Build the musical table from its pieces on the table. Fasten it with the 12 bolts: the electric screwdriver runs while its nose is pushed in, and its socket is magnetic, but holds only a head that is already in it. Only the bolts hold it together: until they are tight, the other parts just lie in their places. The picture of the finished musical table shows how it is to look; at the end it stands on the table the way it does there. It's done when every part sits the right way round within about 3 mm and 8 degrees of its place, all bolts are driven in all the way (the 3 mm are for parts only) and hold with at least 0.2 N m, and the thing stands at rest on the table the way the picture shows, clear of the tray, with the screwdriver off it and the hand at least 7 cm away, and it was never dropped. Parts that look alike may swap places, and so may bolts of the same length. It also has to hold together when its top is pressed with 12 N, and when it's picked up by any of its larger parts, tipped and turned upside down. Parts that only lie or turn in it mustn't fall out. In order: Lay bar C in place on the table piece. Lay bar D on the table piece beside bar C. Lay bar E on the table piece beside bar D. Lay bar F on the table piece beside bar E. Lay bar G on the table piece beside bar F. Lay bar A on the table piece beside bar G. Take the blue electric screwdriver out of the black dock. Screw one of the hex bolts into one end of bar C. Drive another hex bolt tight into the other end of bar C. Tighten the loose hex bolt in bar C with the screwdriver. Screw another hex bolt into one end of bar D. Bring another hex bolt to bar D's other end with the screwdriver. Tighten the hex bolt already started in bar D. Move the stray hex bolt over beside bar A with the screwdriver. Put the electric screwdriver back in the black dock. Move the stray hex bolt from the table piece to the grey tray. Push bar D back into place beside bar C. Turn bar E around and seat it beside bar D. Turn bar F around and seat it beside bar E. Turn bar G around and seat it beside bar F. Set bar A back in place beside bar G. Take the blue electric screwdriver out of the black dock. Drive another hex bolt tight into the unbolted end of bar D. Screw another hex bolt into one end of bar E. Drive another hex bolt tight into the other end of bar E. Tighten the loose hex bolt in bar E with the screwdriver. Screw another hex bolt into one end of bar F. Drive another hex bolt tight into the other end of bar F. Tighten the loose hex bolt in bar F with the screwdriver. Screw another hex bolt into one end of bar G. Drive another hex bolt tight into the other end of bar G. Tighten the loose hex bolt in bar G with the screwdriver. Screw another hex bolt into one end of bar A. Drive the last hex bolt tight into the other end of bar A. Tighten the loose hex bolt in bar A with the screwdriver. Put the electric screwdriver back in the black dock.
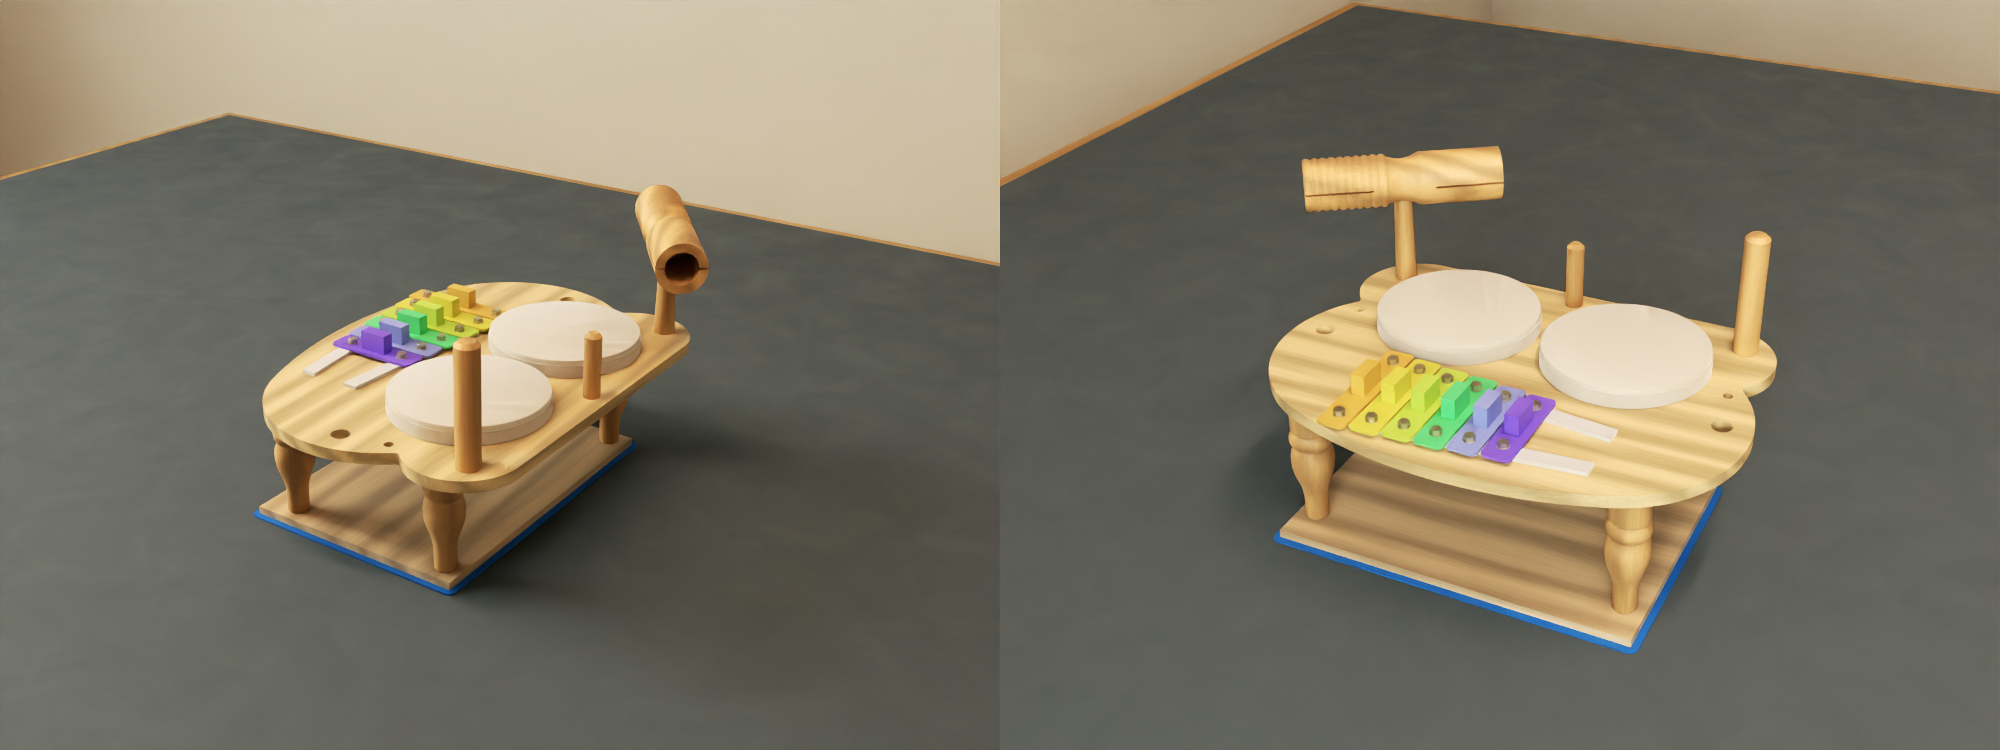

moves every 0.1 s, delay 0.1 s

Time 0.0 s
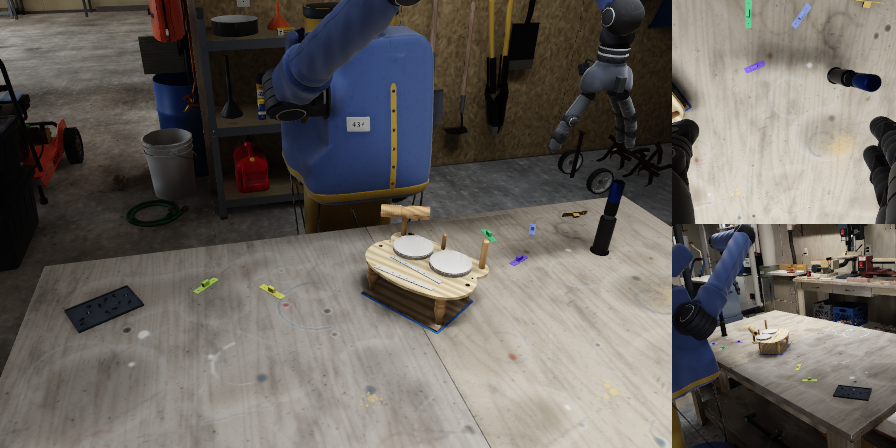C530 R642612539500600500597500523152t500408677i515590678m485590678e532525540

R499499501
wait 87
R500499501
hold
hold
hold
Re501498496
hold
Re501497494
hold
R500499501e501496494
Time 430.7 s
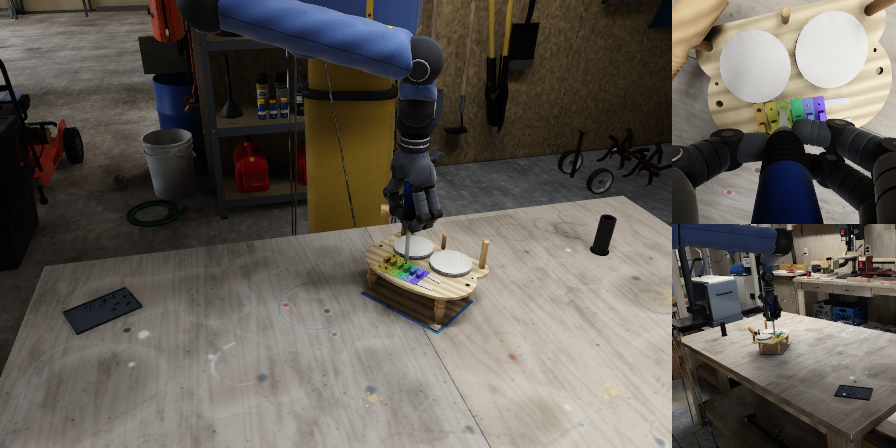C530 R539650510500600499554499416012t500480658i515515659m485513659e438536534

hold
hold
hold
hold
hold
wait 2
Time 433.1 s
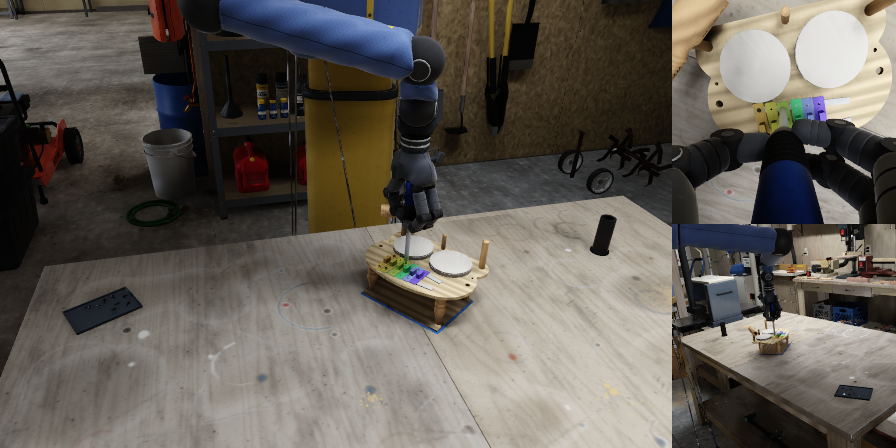C530 R539650510500600499554499416012t500480658i515515659m485513659e438536534

hold
Re494540510
hold
Rm500491496
hold
hold
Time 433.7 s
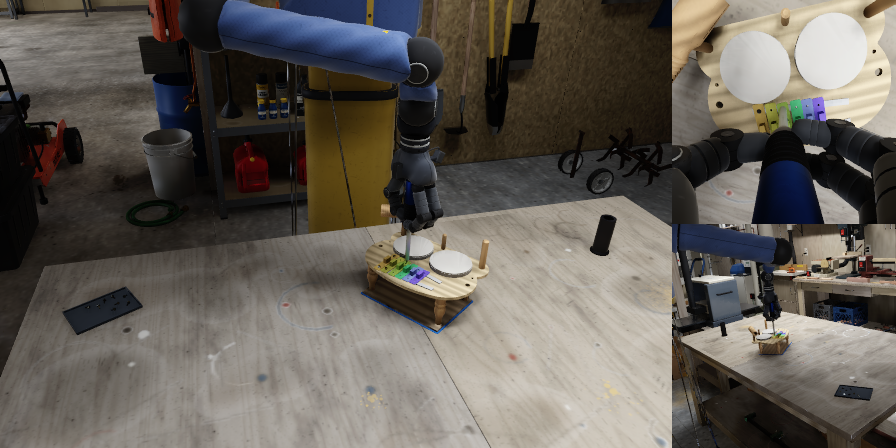C530 R539649510500600499554499416012t500480658i515515659m485513659e437546536

hold
hold
hold
hold
hold
hold
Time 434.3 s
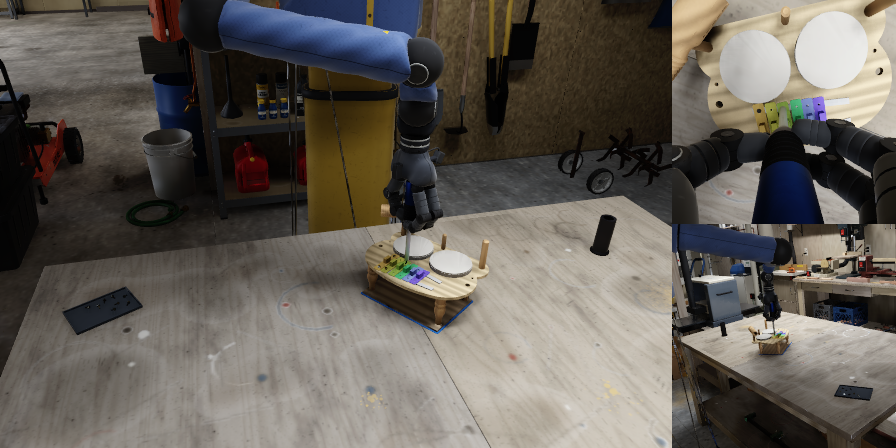C530 R539650510500600499554499416012t500480658i515515659m485513659e437546537

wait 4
R502499500
R503499500
R503499502
R501499503
R500499504
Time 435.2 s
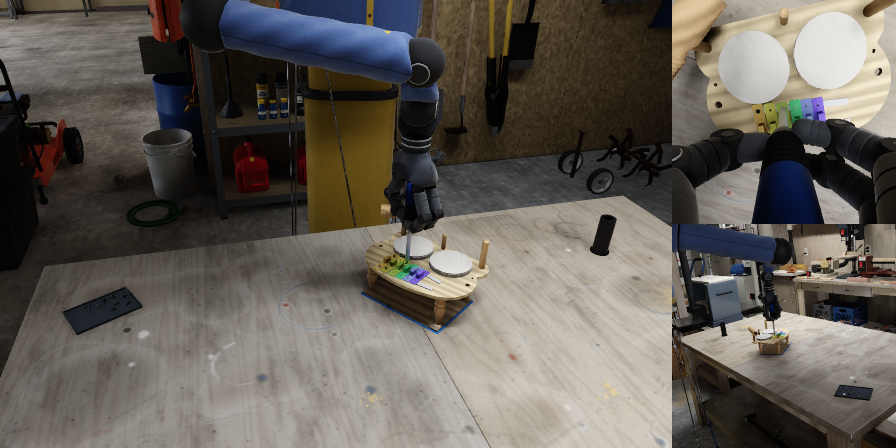C530 R539650510500600499554499416012t500480658i515515659m485513659e437546536

R499499503
R498499501
R498499499
R500499499
R501499498
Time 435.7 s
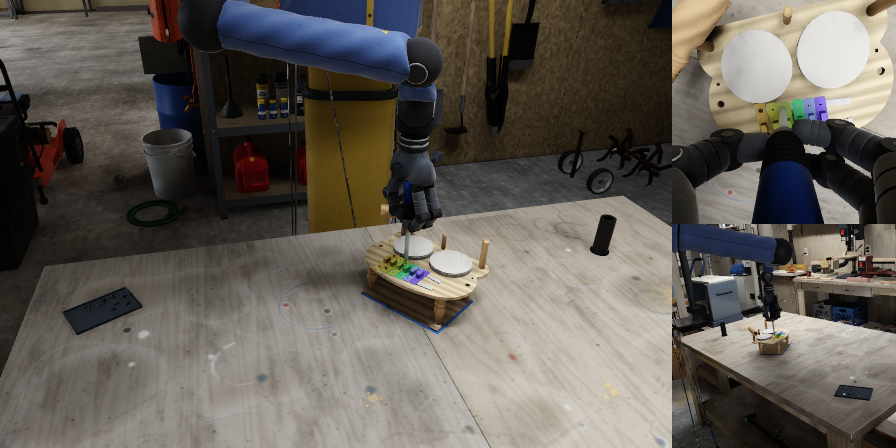C530 R538650510500600499554499416012t500480658i515515659m485513659e436546537

R502499499
hold
R502499502
R502499503
hold
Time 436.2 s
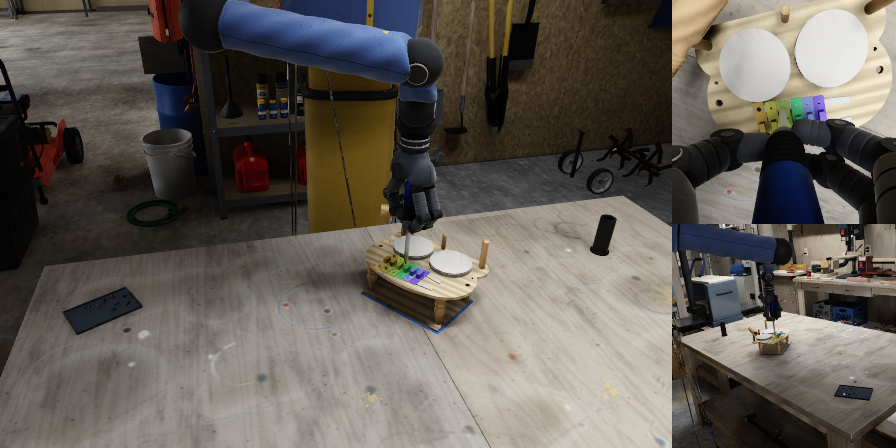C530 R538650509500600499554499416011t500480658i515515659m485513659e437546537

hold
hold
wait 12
R502499501
R502499500
R502499501
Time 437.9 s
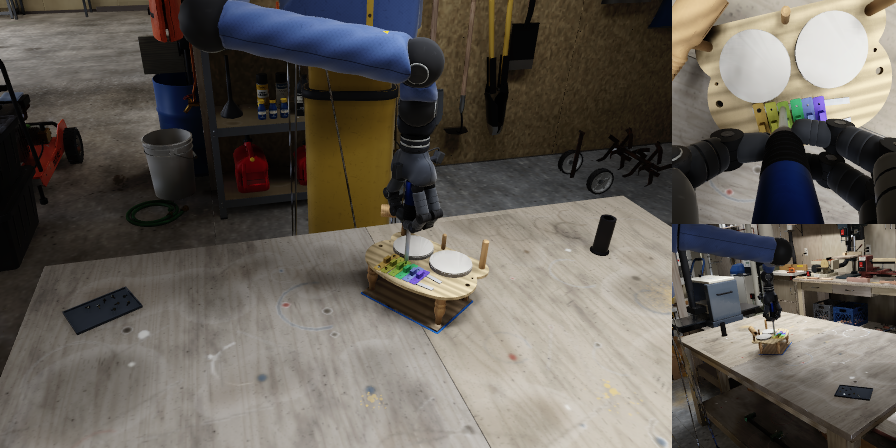C530 R539650510500600498554499416011t500480658i515515659m485513659e437546536

hold
R502499502
R501499502
R500499502
R499499502i500484491
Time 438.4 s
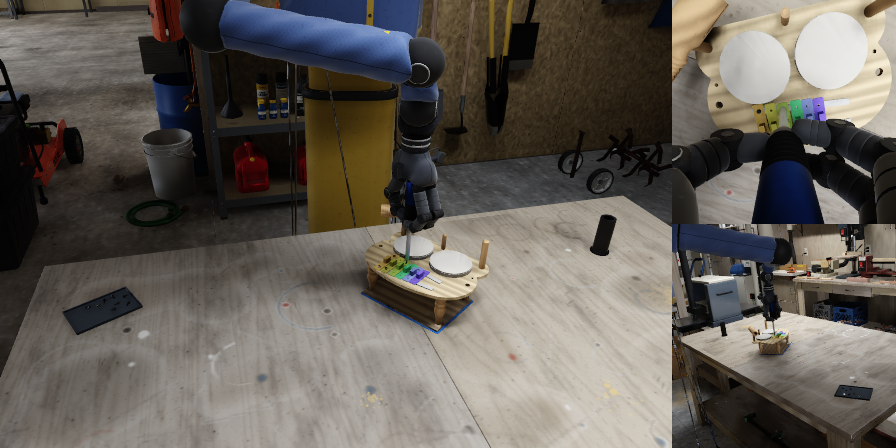C530 R539650510500600498554499416011t500480658i515515659m485513659e437546537

R499499501
R500499500
R501499499
hold
hold
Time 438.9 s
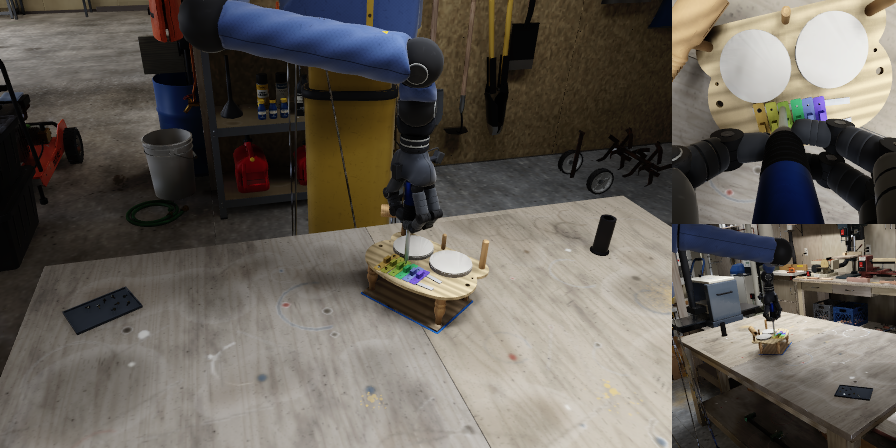C530 R539650510500600499554499416012t500480658i515515659m485513659e437546537

R502499501
hold
R501499502
hold
hold
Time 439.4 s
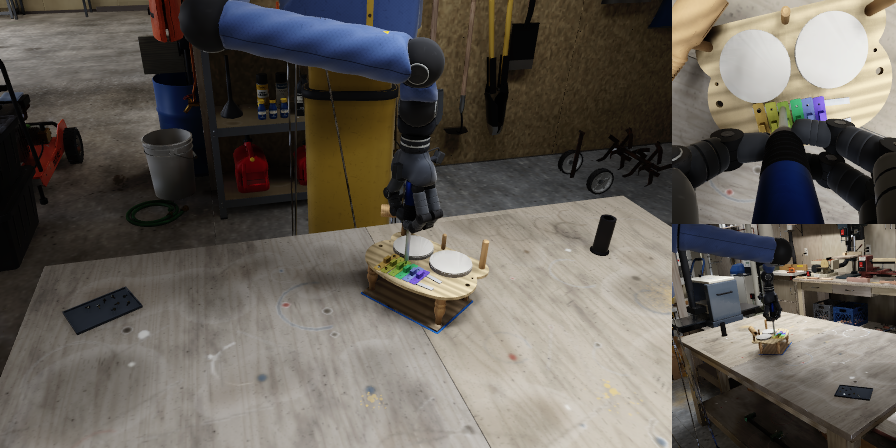C530 R539650510500600499554499416011t500480658i515515659m485513659e437546537

hold
hold
hold
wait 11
R502498501e501493498
R502497501e501487496
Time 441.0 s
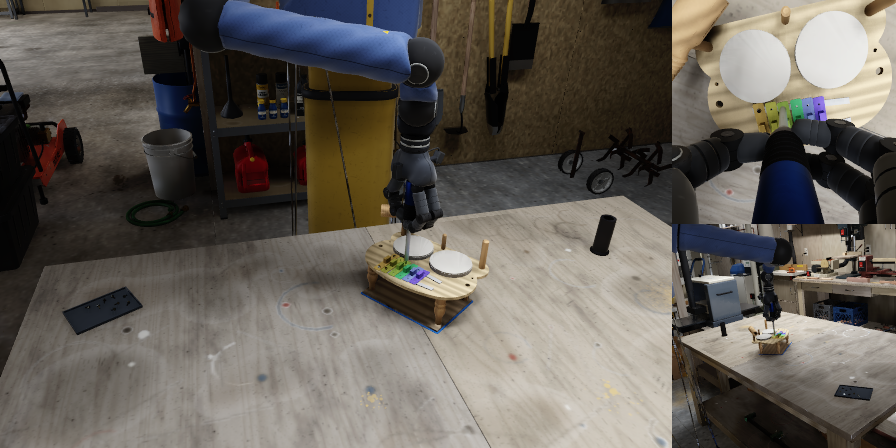C530 R539650510500600498554499416011t500480658i515515659m485513659e437546537

R501496501e501487497
R501495501e500487497
R501493500e501486497
R501492501e501486497
R501489501e501484497
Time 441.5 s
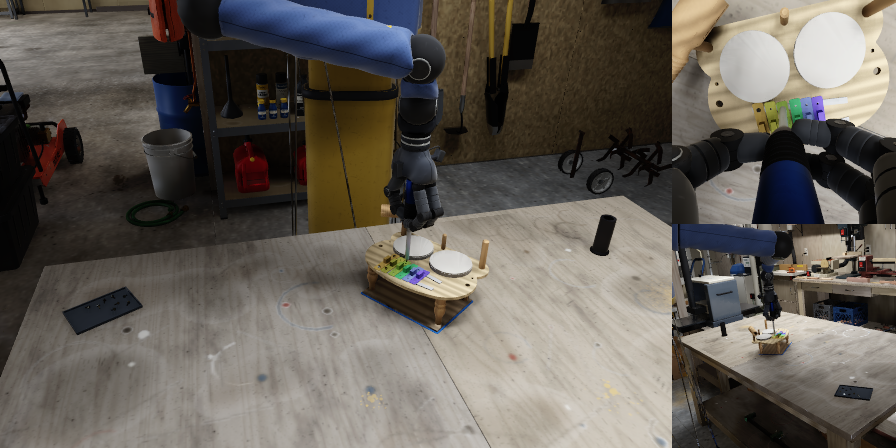C530 R539648510500600498554499416012t500480658i515515659m485513659e437539535

R502490501e501485497
R501492501
R501494501e500494499
R501497501
hold
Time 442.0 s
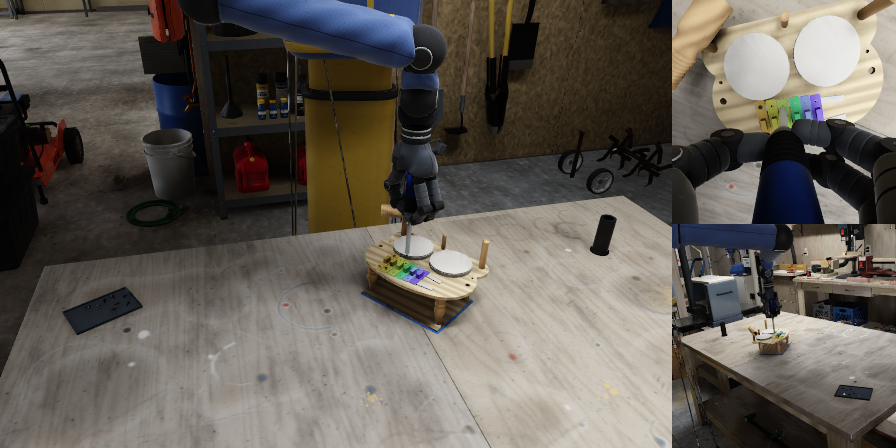C530 R539645510500600498554499416012t500480658i515515659m485513659e438532533

hold
hold
hold
R501495501e500494499
R500489502e500480497
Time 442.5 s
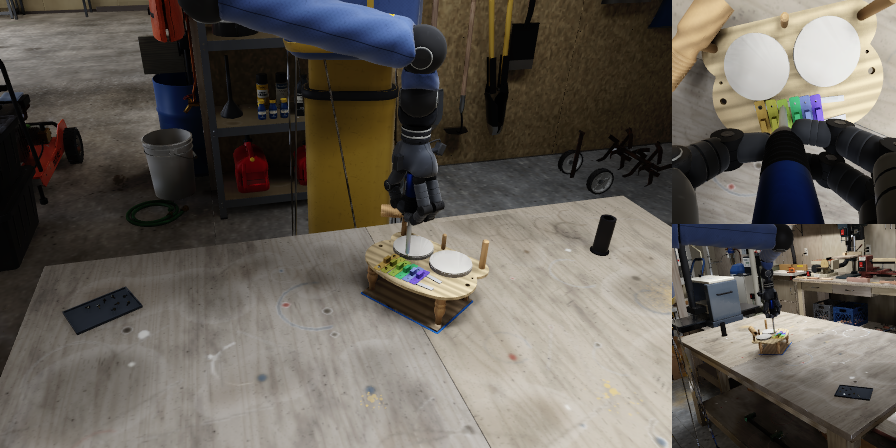C530 R539645510500600499554499416012t500480658i515515659m485513659e438531533

R497487504e498473497
R492493506e493475498
R489500507500500499500e491483499
R491505506
R496503503
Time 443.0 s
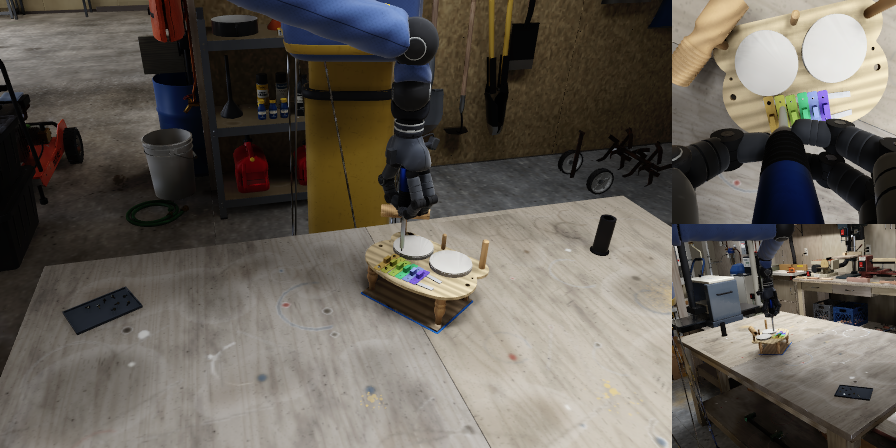C530 R535643512501600498554498416012t500480658i515515659m485513659e435520532

hold
hold
hold
hold
hold
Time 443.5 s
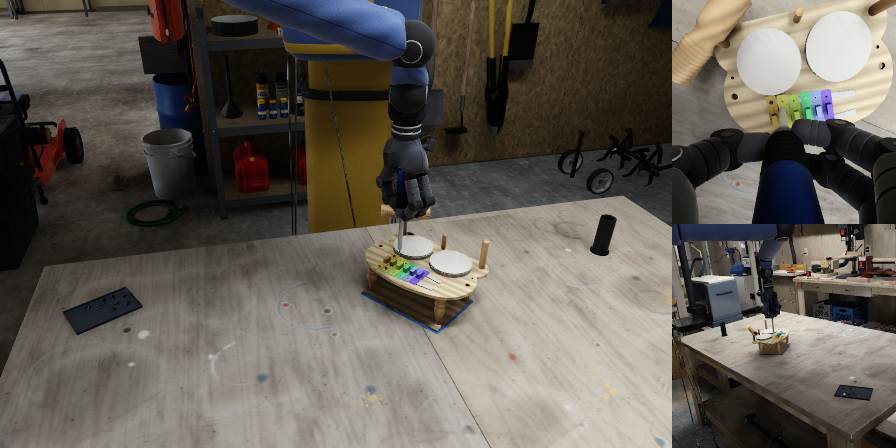C530 R535644512501600498554498416012t500480658i515515659m485513659e435521532

hold
R501499501
hold
hold
hold
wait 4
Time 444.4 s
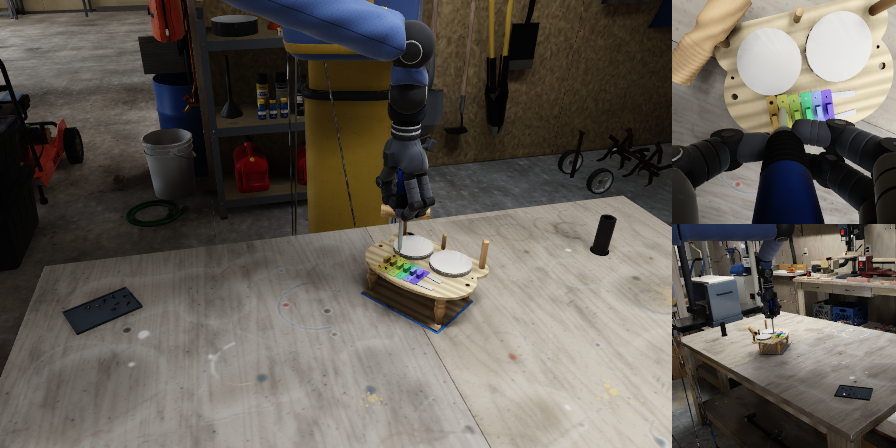C530 R534644512501600498554498416012t500480658i515515659m485513659e435521532

hold
hold
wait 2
R502499500
R504501499
R505502499
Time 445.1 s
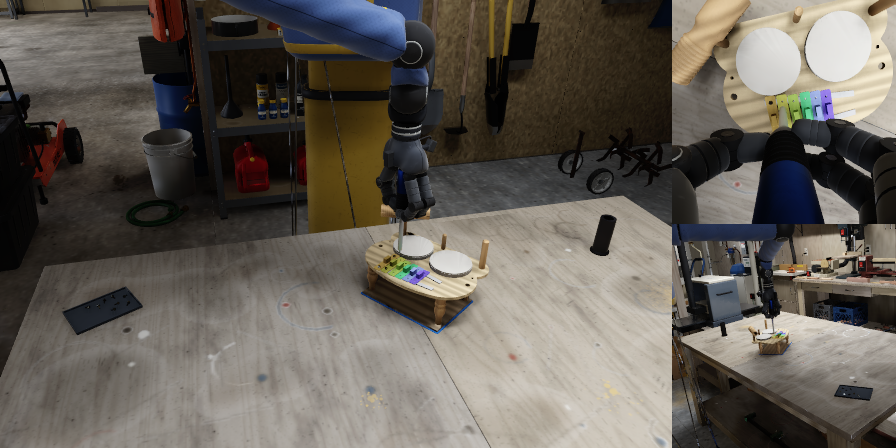C530 R535644512501600498554498416012t500480658i515515659m485513659e435521532

R506502499
R506501499
R505501499
R504501499
R504501499
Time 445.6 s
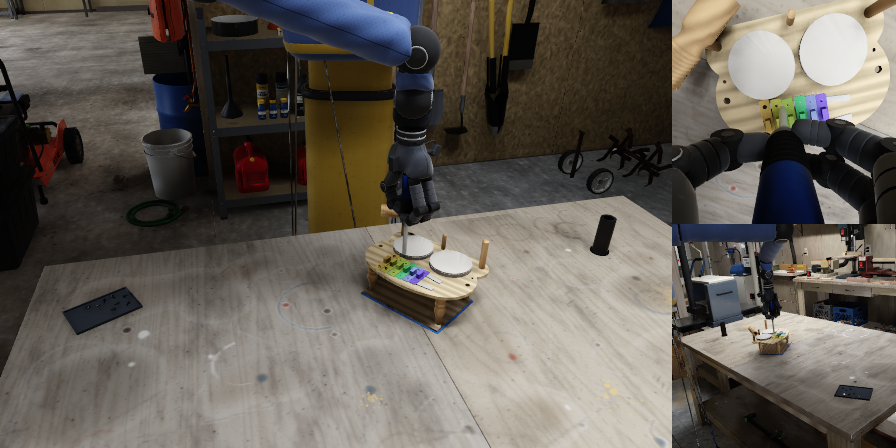C530 R537646511501600499554498416012t500480658i515515659m485513659e438522532

R504501499
R504502499
R503502500
R502502500
R501502501m500491495
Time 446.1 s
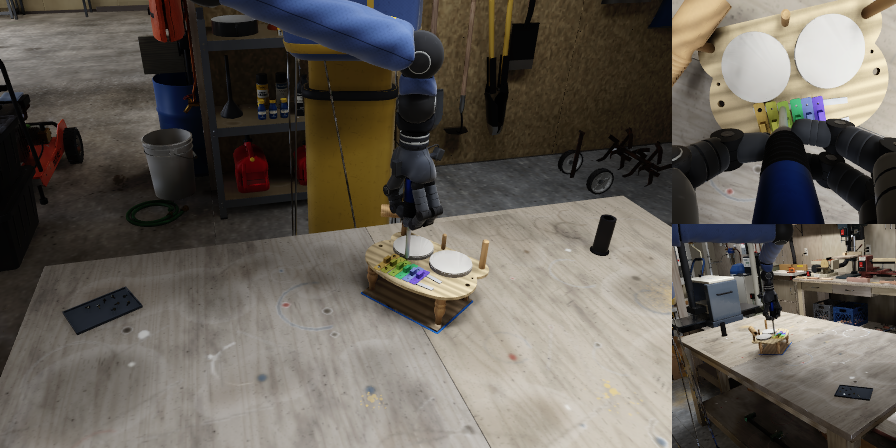C530 R539648510501600498554498416012t500480658i515515659m485513659e440524532

R501502501
R500501501
R501500501
R501500501
R501501501
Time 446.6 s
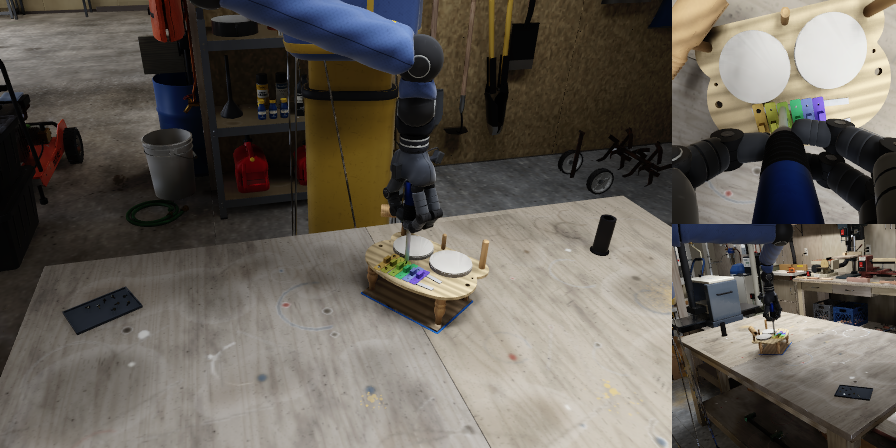C530 R539650510501600498554498416011t500480658i515515659m485513659e440525532

R501498501
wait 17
R501499501
hold
R502500501
hold
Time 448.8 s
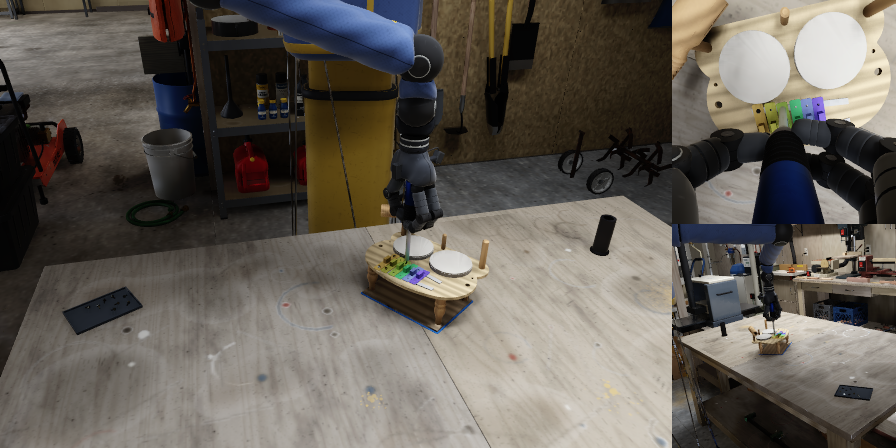C530 R539650510501600498554498416011t500480658i515515659m485513659e440525532

R501499502
hold
R500499501
hold
R500499501
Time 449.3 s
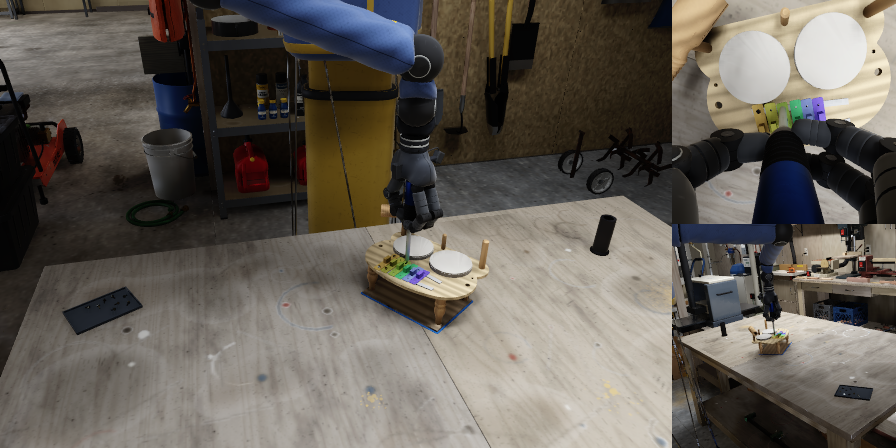C530 R539650510501600498554498416011t500480658i515515659m485513659e440525532

R500499500
hold
hold
R502499501
R502499502
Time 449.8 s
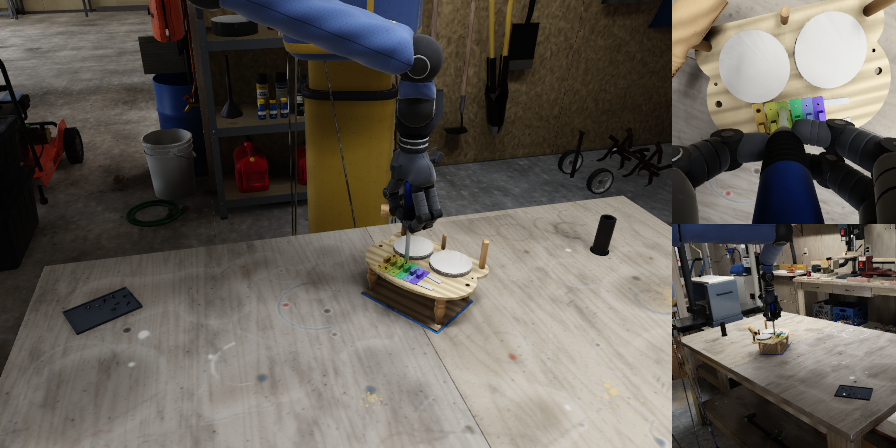C530 R539650510501600499554498416011t500480658i515515659m485513659e440525532

hold
hold
hold
Rm500491496
Re489555510
hold
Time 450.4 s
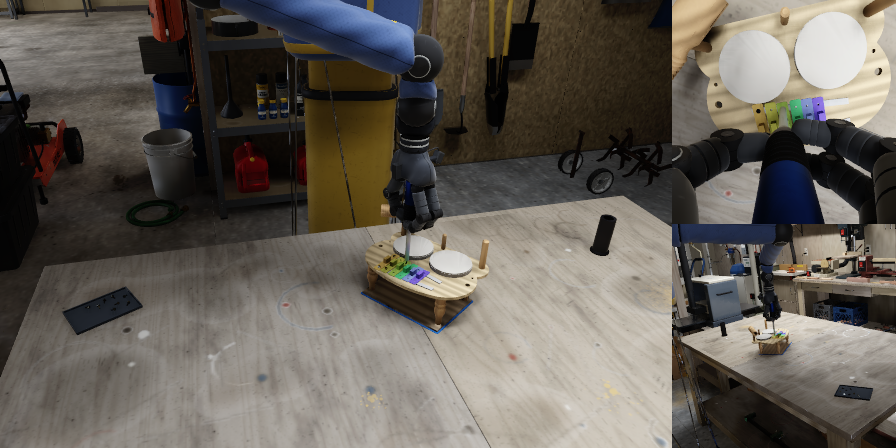C530 R539649510501600498554498416011t500480658i515515659m485513659e440525532

hold
hold
hold
hold
hold
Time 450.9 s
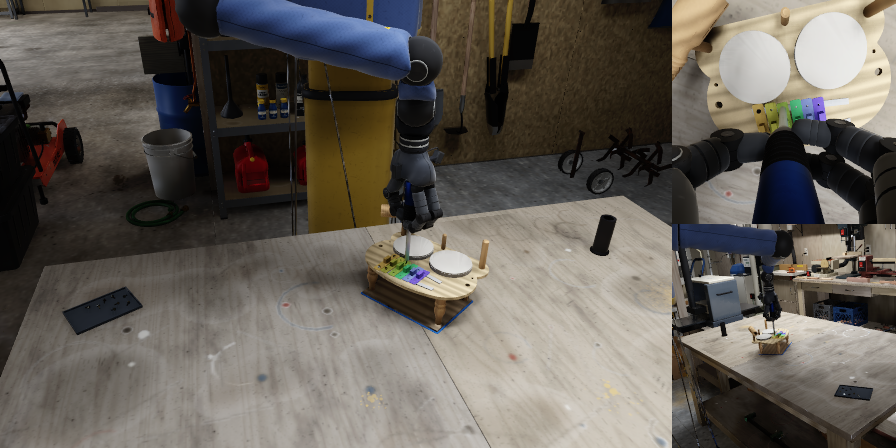C530 R539650510501600498554498416011t500480658i515515659m485513659e437539535

hold
hold
hold
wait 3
R502499500
hold
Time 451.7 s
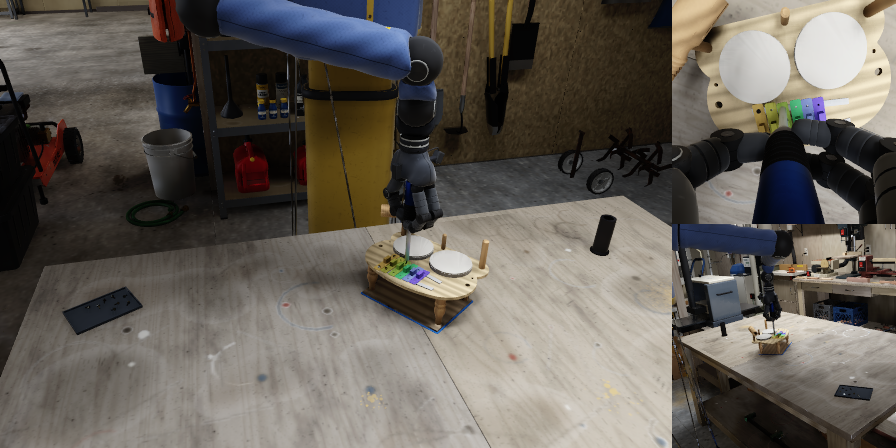C530 R539650510501600498554498416011t500480658i515515659m485513659e437539535

hold
R501499502
R501499503
R500499503
R499499502
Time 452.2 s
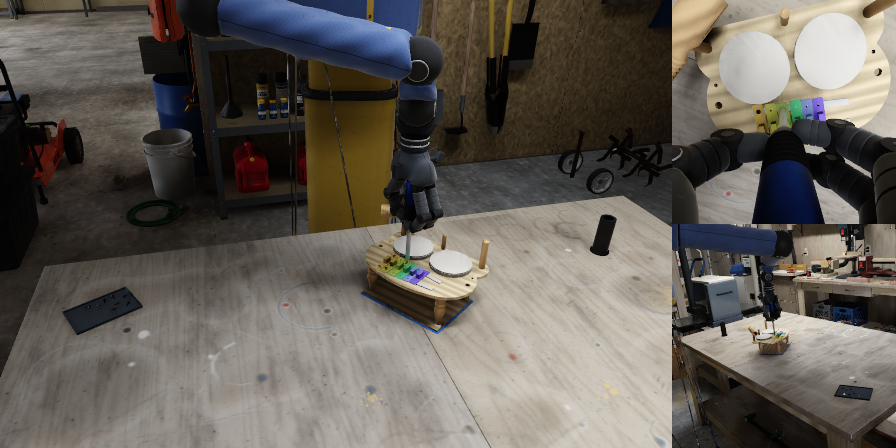C530 R539650510501600498554498416011t500480658i515515659m485513659e437539535

R499499501
R500499500
R501499499
R501499499
R502499500
